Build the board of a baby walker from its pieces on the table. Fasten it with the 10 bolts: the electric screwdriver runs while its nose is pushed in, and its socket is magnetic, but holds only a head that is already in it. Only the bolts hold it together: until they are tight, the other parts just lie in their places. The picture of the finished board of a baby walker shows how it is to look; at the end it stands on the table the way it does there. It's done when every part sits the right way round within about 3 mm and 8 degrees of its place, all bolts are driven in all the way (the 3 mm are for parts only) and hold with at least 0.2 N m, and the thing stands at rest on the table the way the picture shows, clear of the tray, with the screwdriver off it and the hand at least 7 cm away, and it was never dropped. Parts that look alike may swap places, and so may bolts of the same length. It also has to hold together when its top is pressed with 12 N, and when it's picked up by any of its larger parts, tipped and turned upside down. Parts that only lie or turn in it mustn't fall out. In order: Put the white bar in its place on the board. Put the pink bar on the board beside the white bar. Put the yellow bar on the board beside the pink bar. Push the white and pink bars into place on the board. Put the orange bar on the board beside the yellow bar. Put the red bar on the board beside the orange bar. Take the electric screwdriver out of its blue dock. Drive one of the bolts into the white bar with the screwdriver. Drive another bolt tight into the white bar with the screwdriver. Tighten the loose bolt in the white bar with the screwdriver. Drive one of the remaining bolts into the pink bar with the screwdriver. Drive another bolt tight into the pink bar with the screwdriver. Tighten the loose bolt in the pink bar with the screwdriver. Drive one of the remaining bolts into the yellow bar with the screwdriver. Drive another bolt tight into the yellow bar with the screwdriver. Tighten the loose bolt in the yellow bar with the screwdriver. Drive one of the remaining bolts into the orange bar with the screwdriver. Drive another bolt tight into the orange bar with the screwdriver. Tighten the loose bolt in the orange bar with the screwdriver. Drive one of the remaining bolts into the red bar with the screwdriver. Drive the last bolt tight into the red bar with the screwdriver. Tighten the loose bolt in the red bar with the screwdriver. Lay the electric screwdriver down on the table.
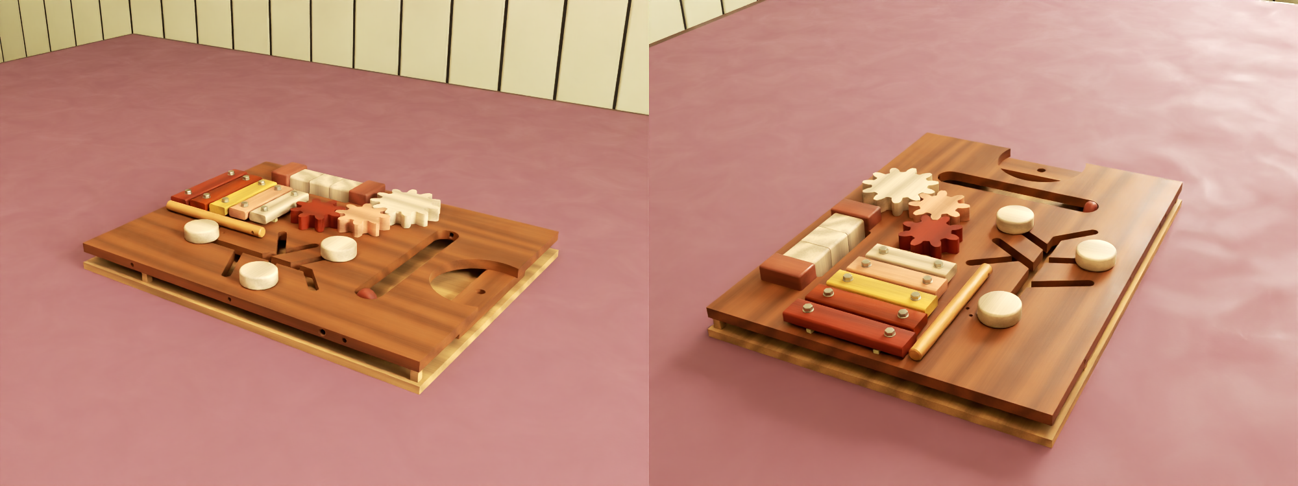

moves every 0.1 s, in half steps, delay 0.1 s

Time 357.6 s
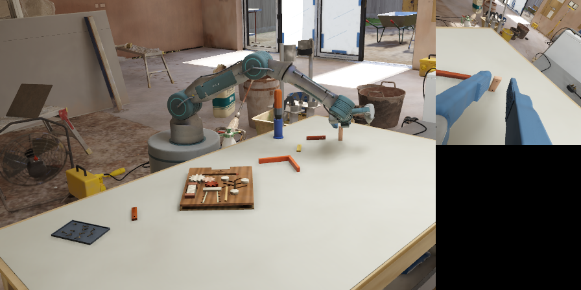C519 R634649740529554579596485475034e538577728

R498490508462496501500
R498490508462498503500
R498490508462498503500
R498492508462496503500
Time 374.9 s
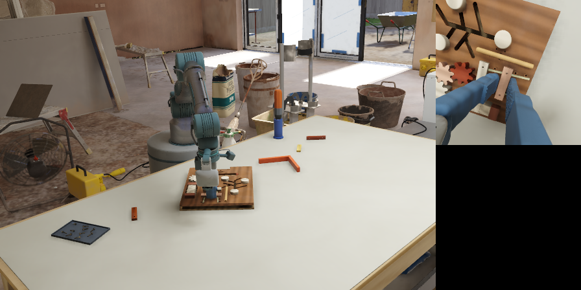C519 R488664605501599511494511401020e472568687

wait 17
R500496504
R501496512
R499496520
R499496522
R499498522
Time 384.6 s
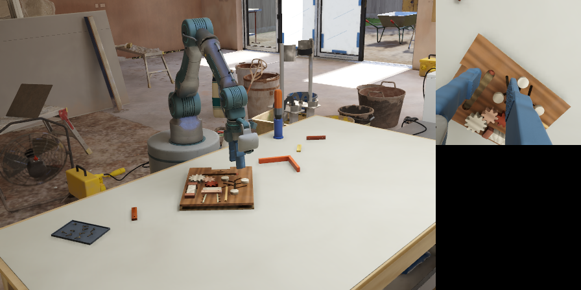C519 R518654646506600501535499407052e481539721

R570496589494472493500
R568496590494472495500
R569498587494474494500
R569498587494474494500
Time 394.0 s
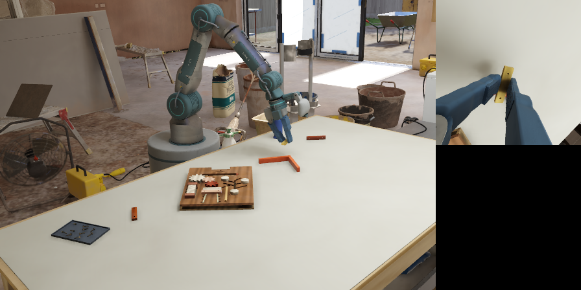C519 R563654699526596486582470450016e488530749

R434498414498528501500
R434498414498526501500
R433498415498526501500
R433500416498528501500
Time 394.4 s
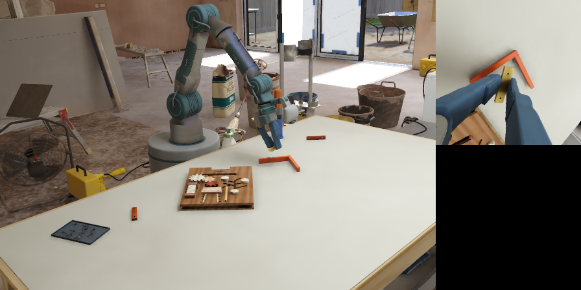C519 R550654681523596481570471435016e484530744

R433500415499528501500
R433498414497526503500
R431498415497526503500
R431500416499526502500
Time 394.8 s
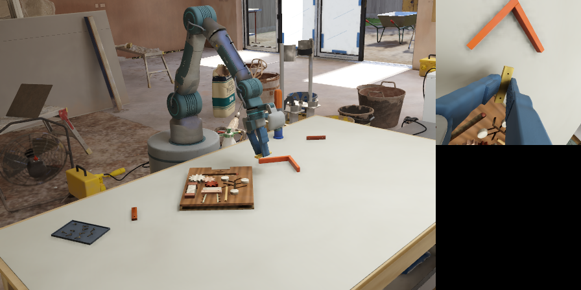C519 R537654665518596477558471424016e482531739

R434498414499528502500
R433498413499528502500
R432500414499526502500
R434500414497526501500
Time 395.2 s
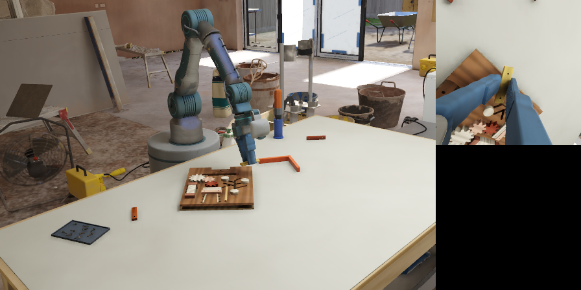C519 R521654644513596475540472413016e479535728

R436498415497526501500
R434498417499526502500
R434498416499526502500
R433500416498528501500
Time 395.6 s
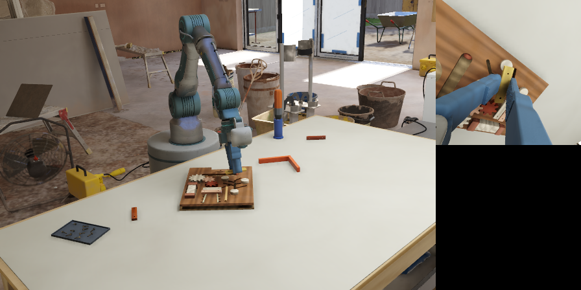C519 R507654625508596473523472407016e476539718

R432500415498528501500
R432498416498526502500
R438502421498524502500
R444510427498524502500
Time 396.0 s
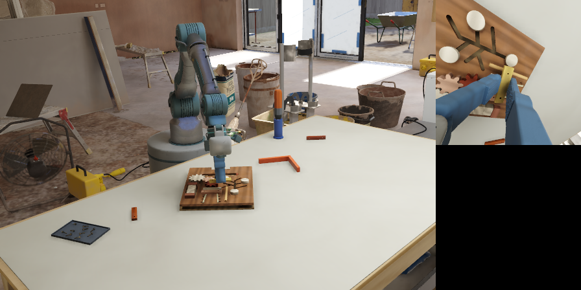C519 R493655607502596472504472404016e473546707

R460522446498520502500
R478532472498512500500
R492524490498506500500
hold
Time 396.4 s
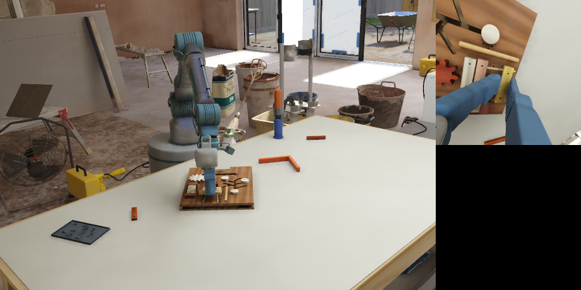C519 R487660599499596471494471404016e472552700

hold
hold
hold
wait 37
R500502502506500500500
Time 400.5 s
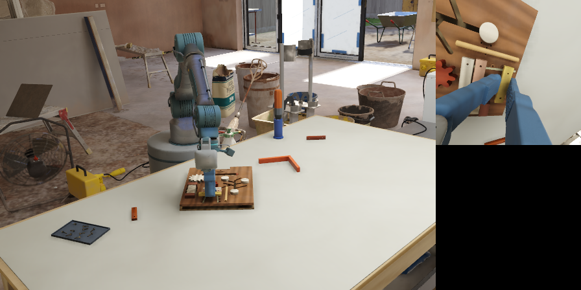C519 R487660599499596471494471404016e472552700

R500510500514500499500
R500514498516500499500
R502512500514500499500
R502506502508500500500
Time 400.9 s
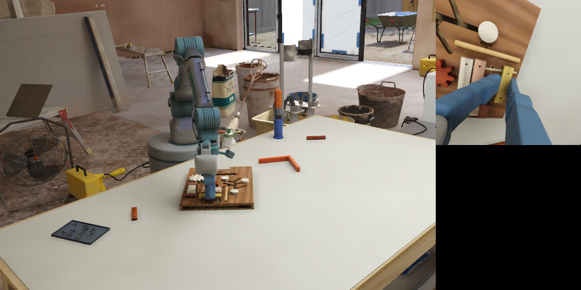C519 R487663599499598480494480402016e472558695

R502502504504500500515
R500498504500500500503
R500498502500500500500
R500496502514500499500
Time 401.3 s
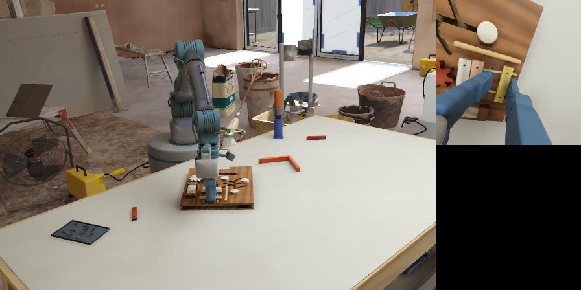C519 R487664599499599483494483402031e472559694

R500494502528500498500
R500494500536500498500
R500494502536500498500
R498496506524500499500
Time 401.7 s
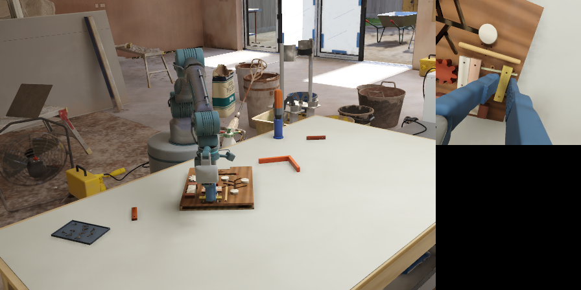C519 R487663599500600504494504400019e472572685

R498498508
R500496508
hold
hold
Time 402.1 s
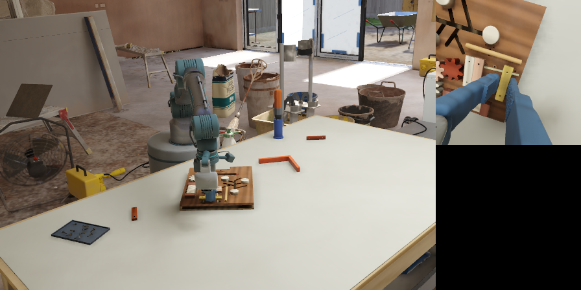C519 R487663600501599511494511401019e472574683

hold
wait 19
R498496508
R499496516
R501496522
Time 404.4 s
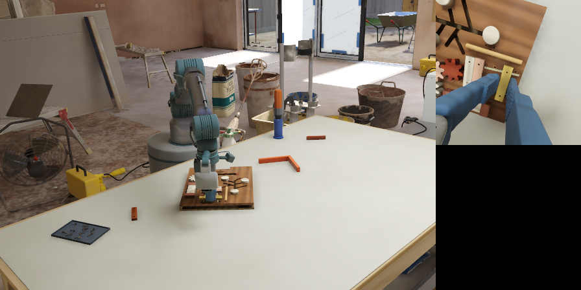C519 R487663600501599511494511401019e472572684

R501498524
R501498524
R501496522
R501498518
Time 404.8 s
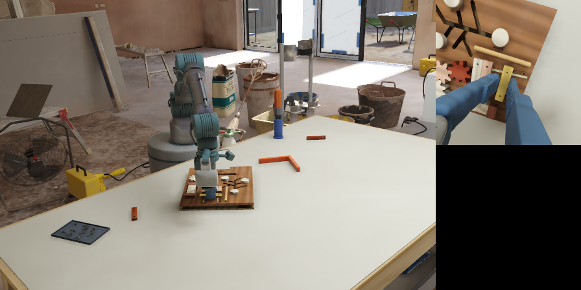C519 R487664604501599510494510401019e472569687

hold
hold
hold
hold
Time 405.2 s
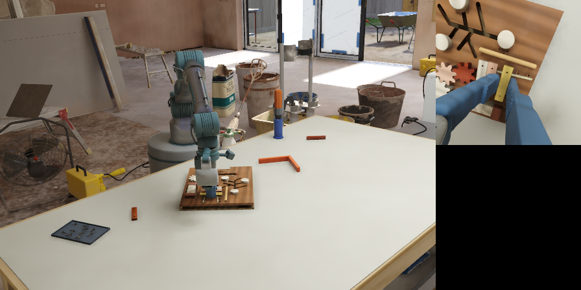C519 R487664606501599511494511401019e472567688

hold
hold
R500496502
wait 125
R500496500
R500494498
R500488496
R498482498
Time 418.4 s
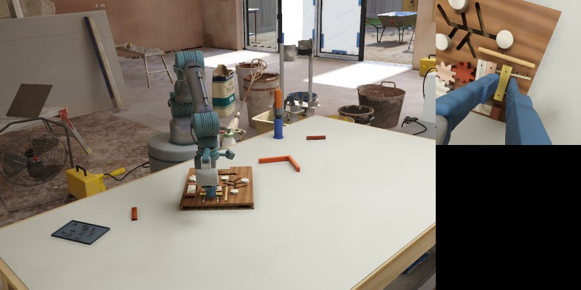C519 R487663605501599511494511401019e472568687

R499476510
R502474526498500500500
R505480550494500500500
R504490572492500500500
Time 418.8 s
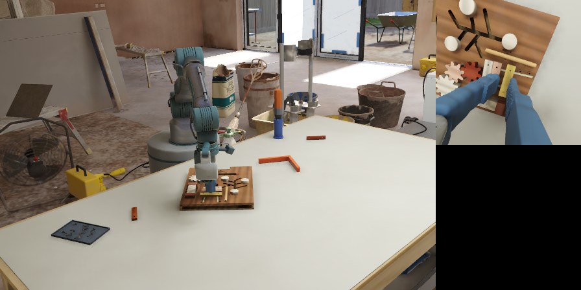C519 R488659610501600509494509401019e472561692

R502502568494500500500
R503510548496500500500
R504510526
hold
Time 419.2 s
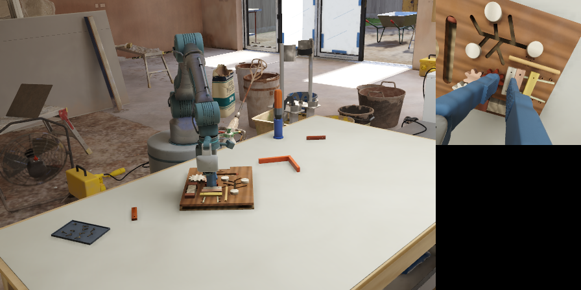C519 R488661620501600505494505400019e472552700

hold
R498498502
hold
hold
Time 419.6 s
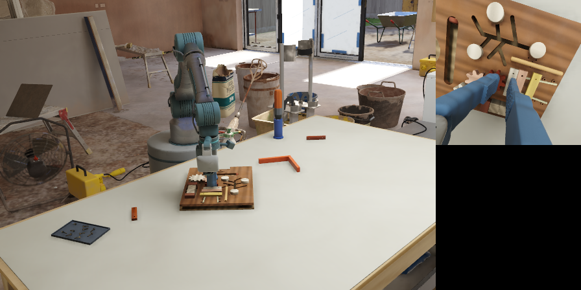C519 R488661621501600506494506400019e472552700

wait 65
R500498502
R500500504
R500502504
hold
R500500502
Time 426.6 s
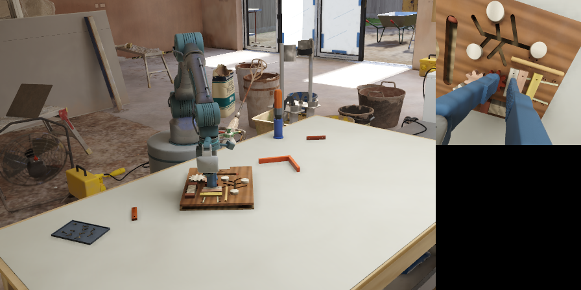C519 R488661621501600505494506400019e472552700

R500500502
R500500502
R500500504
R500500504
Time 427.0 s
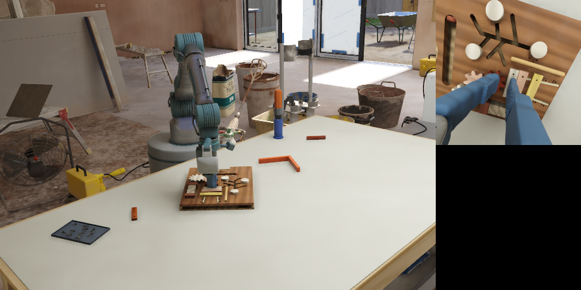C519 R488662621501600506494506400019e472553700

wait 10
R500498502
hold
R500500500
R500500498500502500500
R500500496
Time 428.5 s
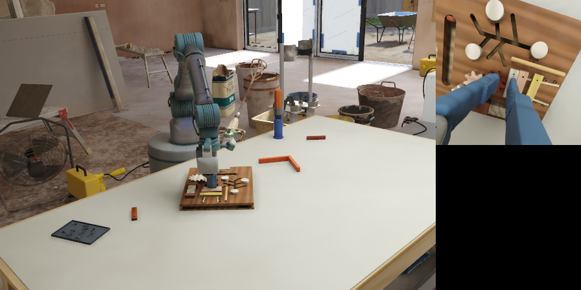C519 R488662621501600506494506400019e472553700

R500498496
R500498496500502500500
hold
R500500498
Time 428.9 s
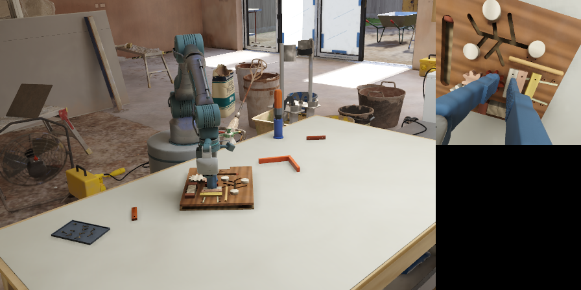C519 R488662619501600506492506401019e472554699

hold
R500498500
hold
hold
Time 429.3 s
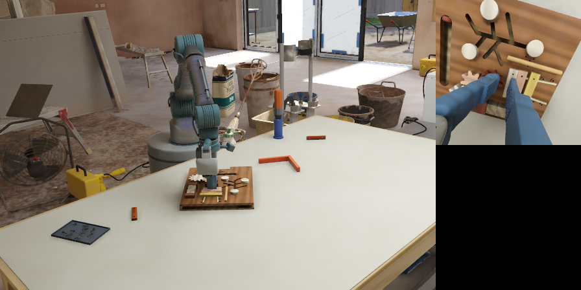C519 R488662619501600506492506401019e472554698

R500500502
hold
hold
hold
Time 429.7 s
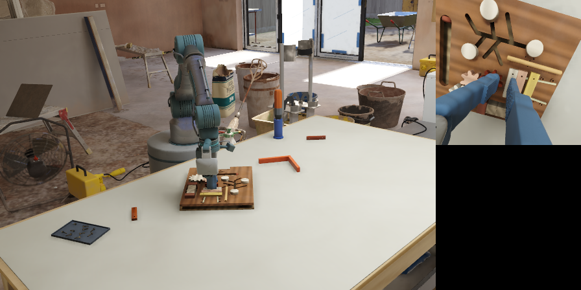C519 R488662619501600506492506400019e472554698

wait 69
R500498500
hold
R500500500
hold
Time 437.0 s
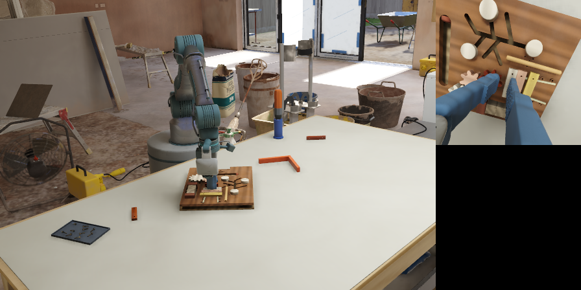C519 R488662619501600506492506400019e472554698

hold
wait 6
R500498502
hold
R500496502
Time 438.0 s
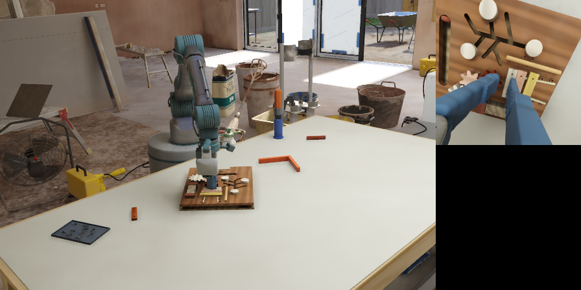C519 R488662619501600506492506401019e472554698

R500492504
R500488504
R500484502
R500484502
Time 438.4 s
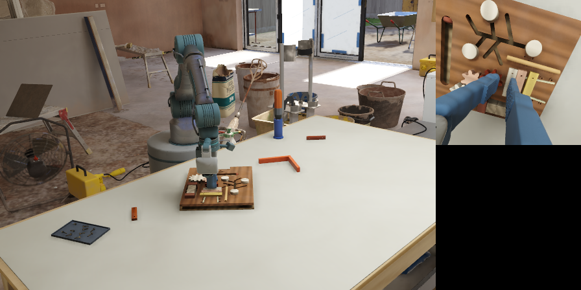C519 R488661619501600506492506400019e472554699

R500488502
hold
hold
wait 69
R500492502498500500533
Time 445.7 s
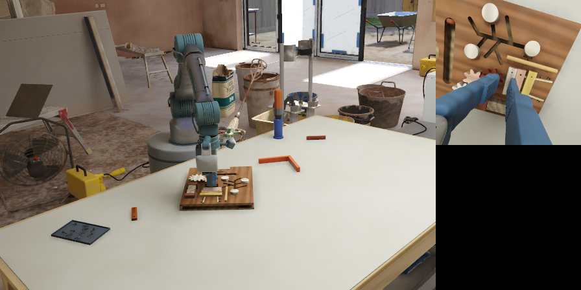C519 R488659619501600506492506400019e472553699

R498478502498496498500
R490468501498488498500
R476472496496478496500
R464484489496470494500
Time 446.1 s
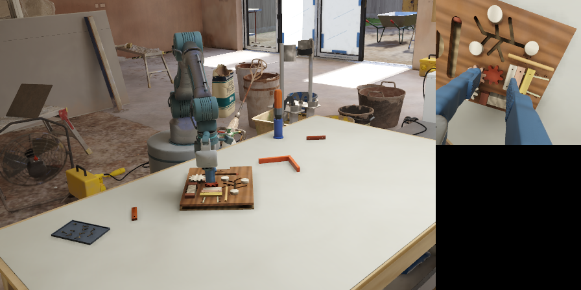C519 R487655618501600504498504400052e471552701

R454492488496466494500
R453496489494464494500
R451496489493462495500
R451496488493462494500
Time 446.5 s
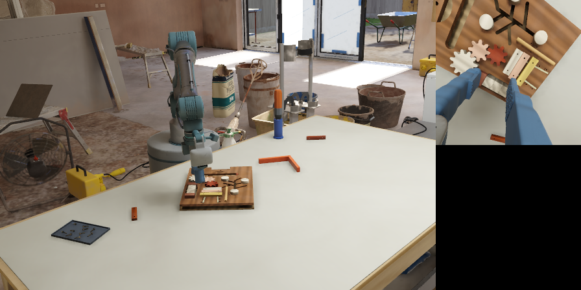C519 R476654615506600501528499404052e464550701

R451498488493464494500
R451498488494464493500
R453496488494464495500
R453496486494464494500
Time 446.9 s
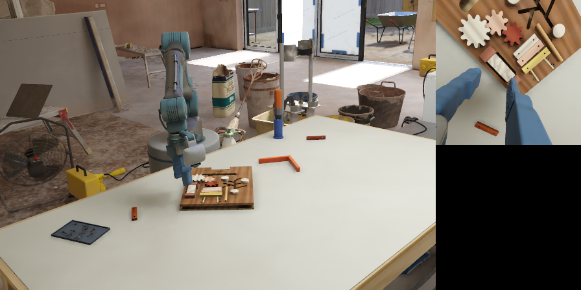C519 R465654612510599498553493415052e458551700

R454498487494464494500
R452498487495462494500
R453498487494462495500
R453496488494464494500
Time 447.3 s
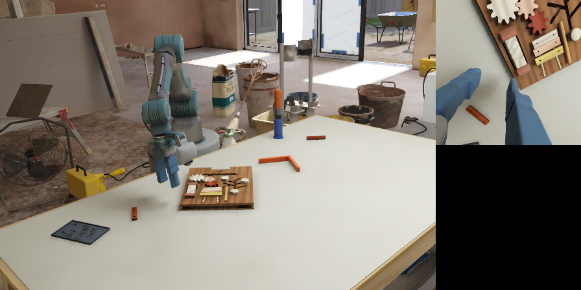C519 R455654608516599498574487434052e452554697

R451494487495464494500
R450494488495464494500
R451494487494464494500
R453496490493464495500
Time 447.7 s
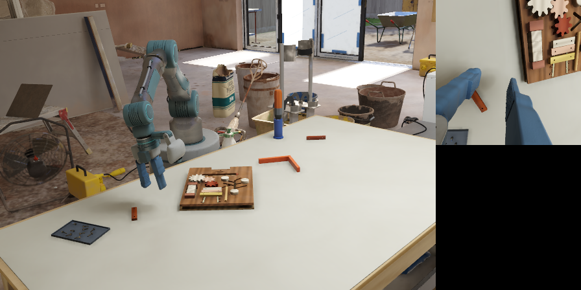C519 R445653605521598499588481457052e446558694

R455500488493464494500
R454504488495464493500
R454508487496462495500
R456512490495462495500
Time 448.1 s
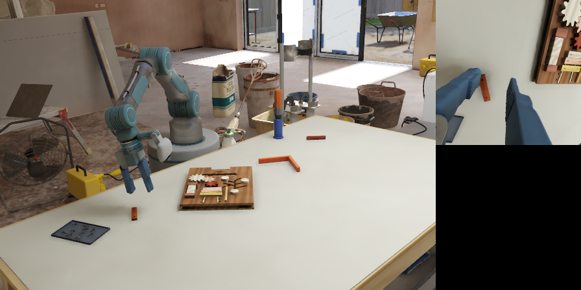C519 R434655602525597501596476484052e439565690

R462520490493464495500
R467526493494466495500
R478528494494468494500
R488524499496476496500
